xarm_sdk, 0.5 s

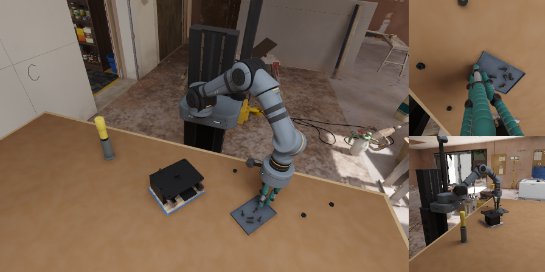R 465 367 20, 0 0 -100, 86 52 0, 20. Base. Camera 999 224 704, -76 -16 -63, -26 96 8
arm.set_servo_cartesian([465.3, 367.0, 20.0, 179.8, 0.1, 121.2])
arm.set_gripper_position(131)
base.move(0.0, 0.0, 0.0)

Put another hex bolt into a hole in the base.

arm.set_servo_cartesian([466.7, 367.0, 19.0, 179.8, 0.0, 121.1])
arm.set_gripper_position(60)
base.move(0.0, -0.1, 0.0)
